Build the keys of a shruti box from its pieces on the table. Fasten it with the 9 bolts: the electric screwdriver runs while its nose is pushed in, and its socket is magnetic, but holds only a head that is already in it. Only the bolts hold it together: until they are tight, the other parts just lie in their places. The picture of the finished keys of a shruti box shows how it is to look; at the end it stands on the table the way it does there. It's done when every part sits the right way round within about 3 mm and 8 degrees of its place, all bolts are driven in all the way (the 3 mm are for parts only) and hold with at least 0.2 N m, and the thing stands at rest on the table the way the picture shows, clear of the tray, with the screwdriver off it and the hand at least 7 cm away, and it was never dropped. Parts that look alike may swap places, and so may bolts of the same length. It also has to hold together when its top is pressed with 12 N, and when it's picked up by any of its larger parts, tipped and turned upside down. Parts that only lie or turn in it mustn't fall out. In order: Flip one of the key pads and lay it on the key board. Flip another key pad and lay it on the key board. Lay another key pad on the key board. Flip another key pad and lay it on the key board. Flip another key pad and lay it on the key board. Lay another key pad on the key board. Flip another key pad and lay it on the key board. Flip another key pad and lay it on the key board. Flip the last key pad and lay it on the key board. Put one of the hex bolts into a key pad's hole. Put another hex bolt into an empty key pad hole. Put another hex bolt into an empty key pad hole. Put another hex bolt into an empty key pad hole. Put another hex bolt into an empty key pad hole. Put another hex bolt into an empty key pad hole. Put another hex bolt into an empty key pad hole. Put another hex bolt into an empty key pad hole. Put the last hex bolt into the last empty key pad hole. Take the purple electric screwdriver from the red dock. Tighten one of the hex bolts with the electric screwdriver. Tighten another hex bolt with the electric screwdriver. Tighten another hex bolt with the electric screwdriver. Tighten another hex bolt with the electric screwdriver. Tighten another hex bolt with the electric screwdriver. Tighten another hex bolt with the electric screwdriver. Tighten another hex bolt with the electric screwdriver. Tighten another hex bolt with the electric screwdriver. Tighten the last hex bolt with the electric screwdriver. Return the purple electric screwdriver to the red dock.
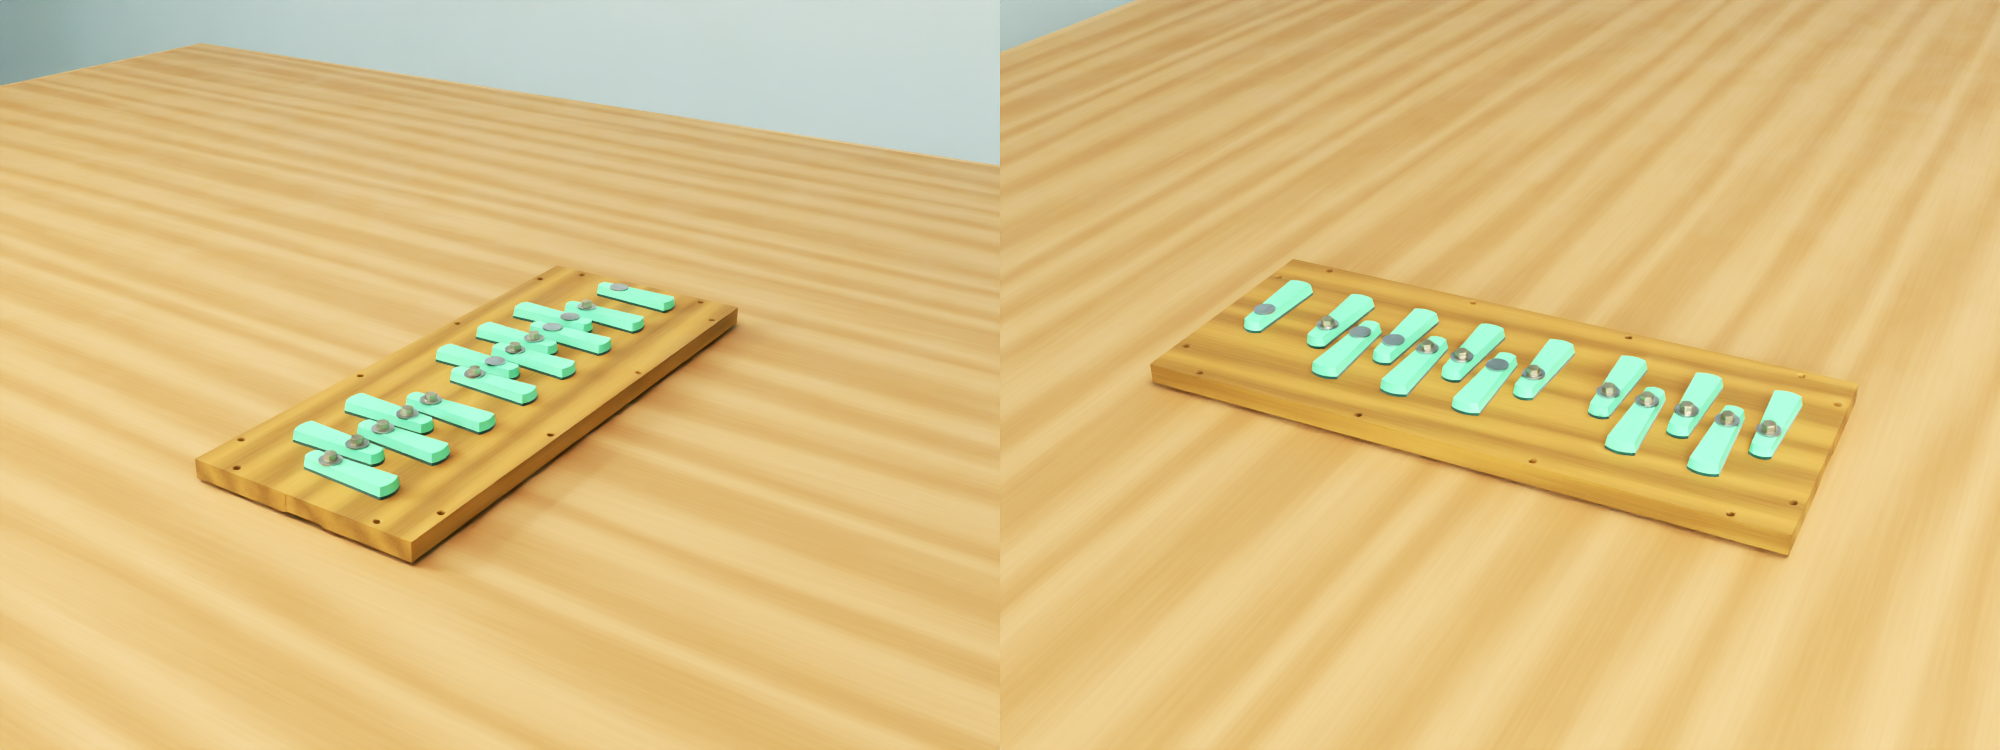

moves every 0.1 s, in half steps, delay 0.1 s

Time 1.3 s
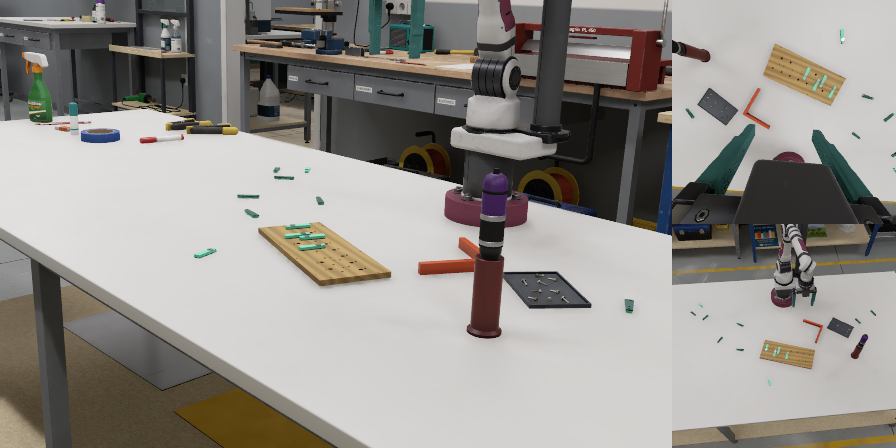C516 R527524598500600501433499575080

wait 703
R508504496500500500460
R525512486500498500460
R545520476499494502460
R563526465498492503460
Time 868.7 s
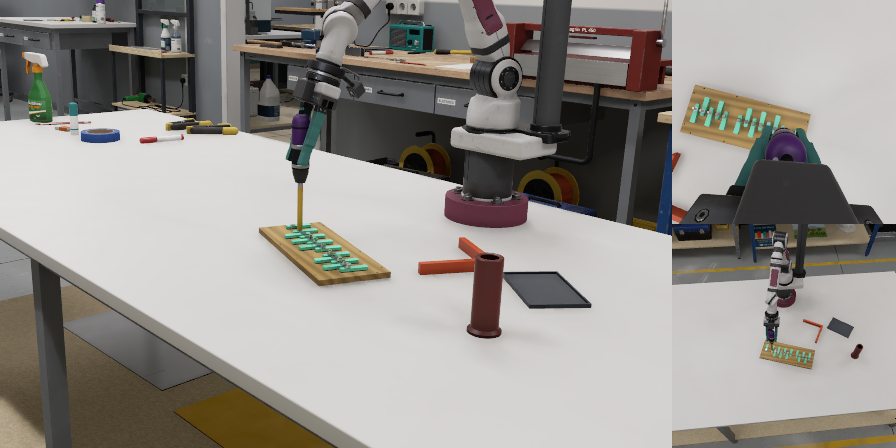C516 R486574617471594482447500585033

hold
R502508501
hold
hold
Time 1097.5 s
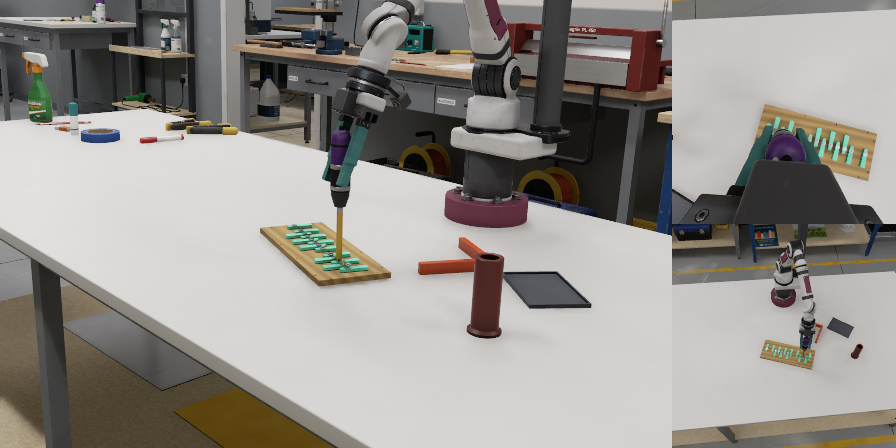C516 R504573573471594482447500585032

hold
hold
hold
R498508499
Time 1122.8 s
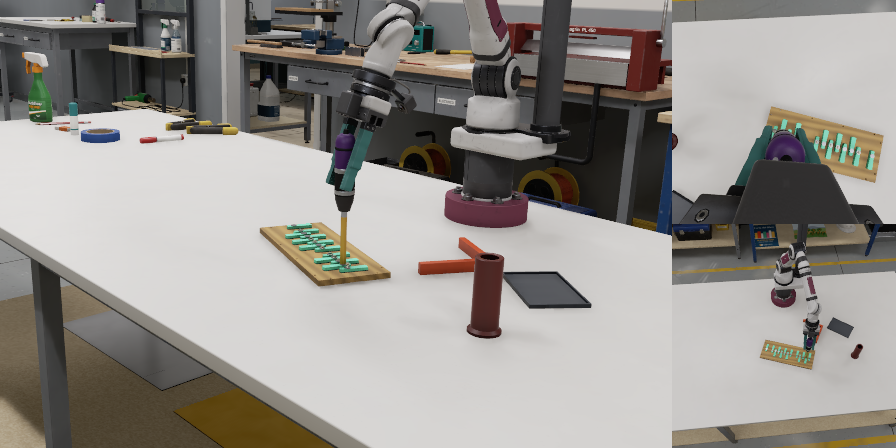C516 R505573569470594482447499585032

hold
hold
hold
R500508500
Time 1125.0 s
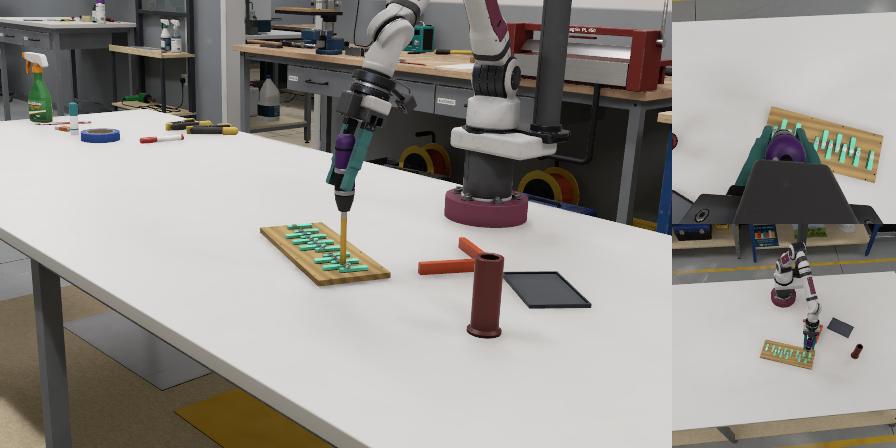C516 R505573569470594482447499585032

R502500497502500501500
R503500492505500504500
R507500488509500504500
R509500484511500506500
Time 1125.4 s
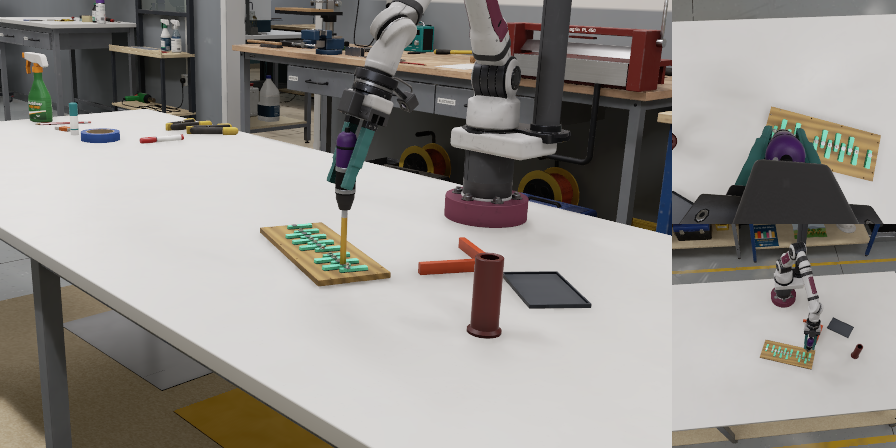C516 R506572568469594484447497585032

R513500482511500508500
R514498481511498508500
R514500478514498508500
R511500478513500510500
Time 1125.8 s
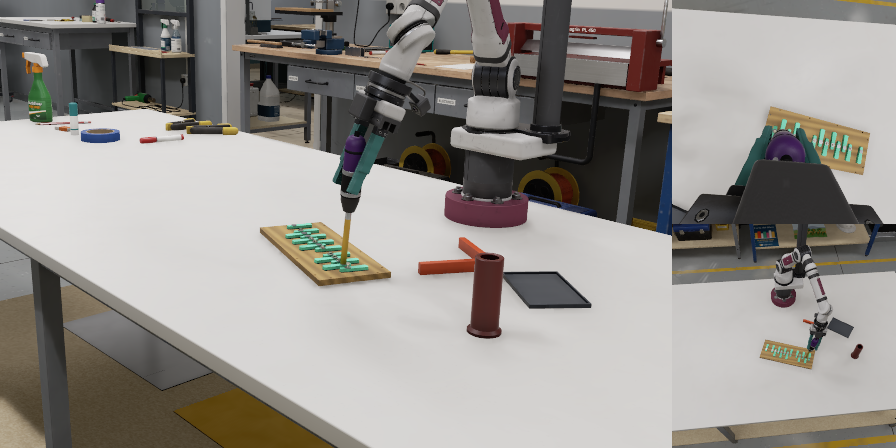C516 R508573565462593495448483584032

R510500480513500510500
R509500482514498508500
R508500483511498508500
R507500488510500507500
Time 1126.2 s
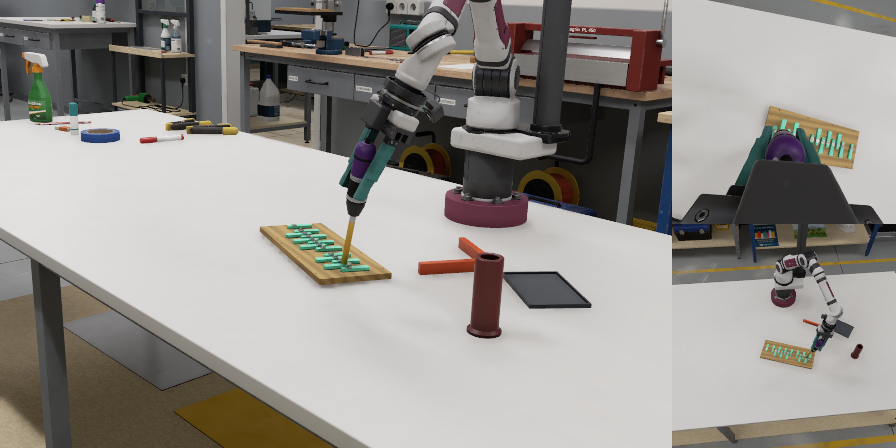C516 R510573561457590505450472582032

R504500491506500505500
R501500496503500502500
R501496498502500501500
R500492500
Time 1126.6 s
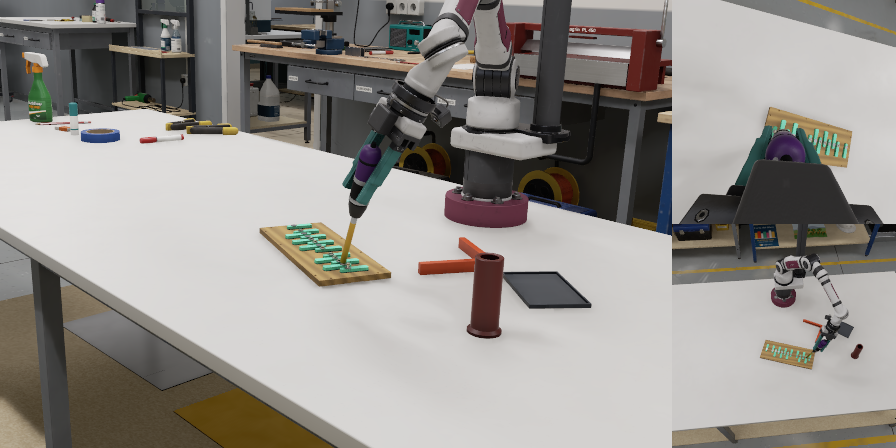C516 R511573558453588510451464579032

R494486508491500496500
R486480519480500487500
R481480526473500483500
R480486527470500483500
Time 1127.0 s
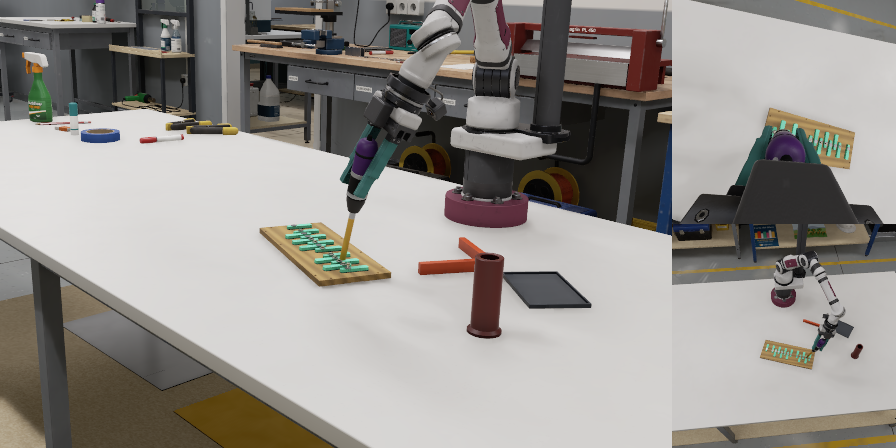C516 R510571560456590504449472582032

R479496524474500485500
R483500522478500486500
R490498517484500491500
R494498511
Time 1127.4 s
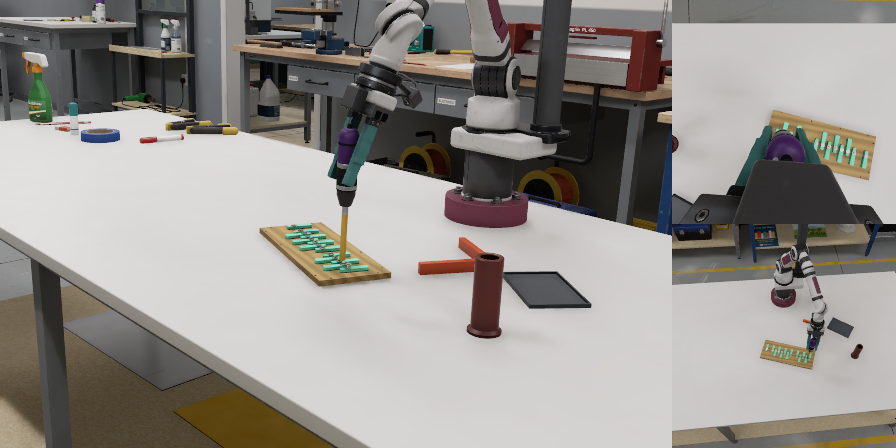C516 R506570565468593485447496585032

R499498504
R502498501
hold
hold
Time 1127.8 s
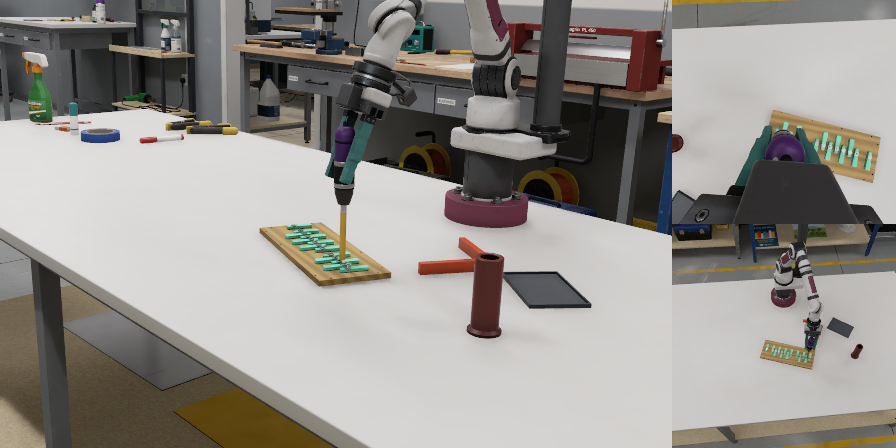C516 R505570567469593482447499585032

R500498500498500499500
hold
hold
hold
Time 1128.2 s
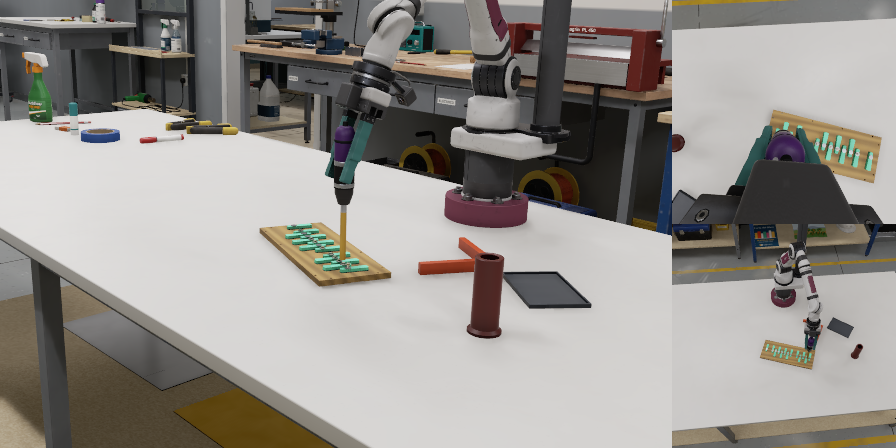C516 R505570567470593482447500585032

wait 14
R506498495
R510498490
R510498490
R509500492
R506500495
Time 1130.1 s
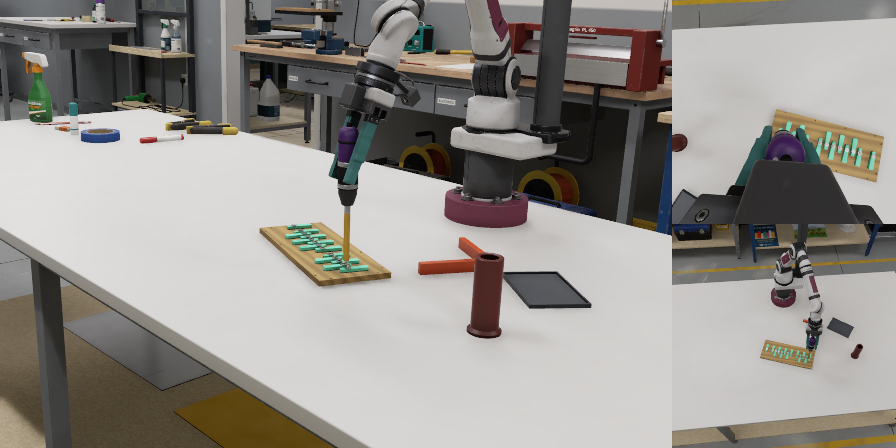C516 R507570565470594482447500585032

R502498497
R501498498
hold
hold
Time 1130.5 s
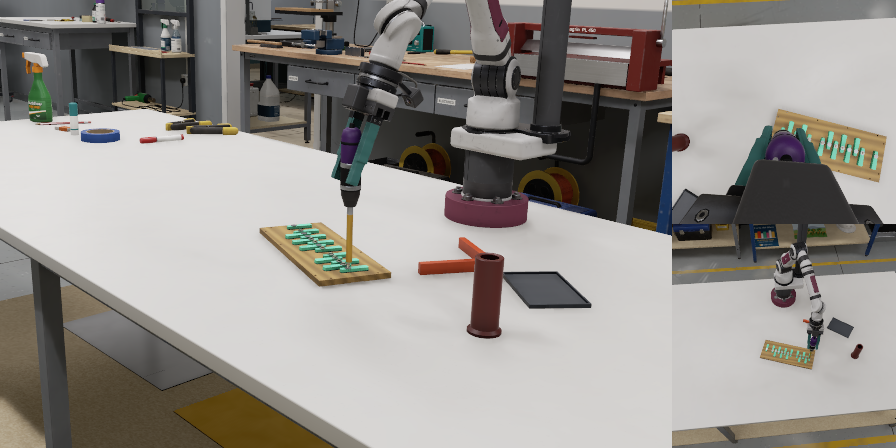C516 R507570564470594482447500585032

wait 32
R500500500
hold
hold
R500498500
hold
hold
hold
hold
hold
hold
hold
hold
hold
hold
hold
hold
hold
R500500500
hold
